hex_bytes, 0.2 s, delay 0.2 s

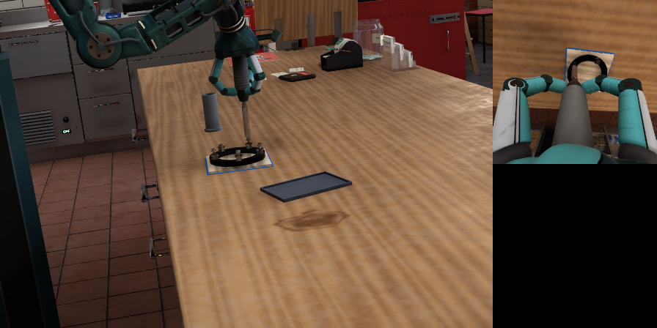R -39 293 1638, 2 100 2, -31 3 -95, 25, tips 0 -23 136, 17 10 136, -17 10 136. Base. Camera 1194, -3 27 96, 99 11 0

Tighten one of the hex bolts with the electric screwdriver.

7FC7FE80F800800800EE8800800800800800800800800800800800800
